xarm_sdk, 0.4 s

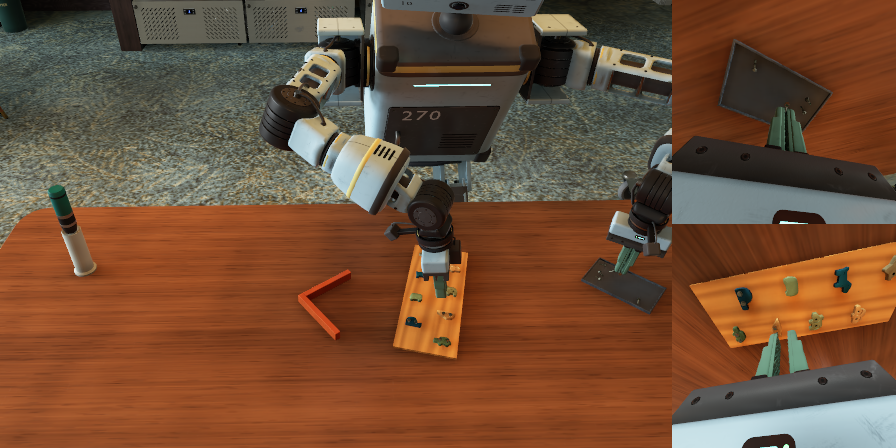R 540 -55 72, 2 19 -98, -98 21 2, 12. L 457 352 44, -7 -2 -100, -49 -87 5, 2. Base. Camera 1353 -278 893, -78 1 -63, 2 100 0
right.set_servo_cartesian([539.8, -55.0, 71.8, 179.1, 11.1, -102.2])
right.set_gripper_position(95)
left.set_servo_cartesian([457.1, 351.8, 44.4, 176.9, 2.7, -29.5])
left.set_gripper_position(14)
base.move(0.0, 0.0, 0.0)

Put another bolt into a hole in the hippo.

right.set_servo_cartesian([522.0, -56.1, 86.1, 178.4, 17.5, -98.7])
left.set_servo_cartesian([465.4, 260.9, 55.8, 169.0, -7.9, -46.6])
left.set_gripper_position(0)
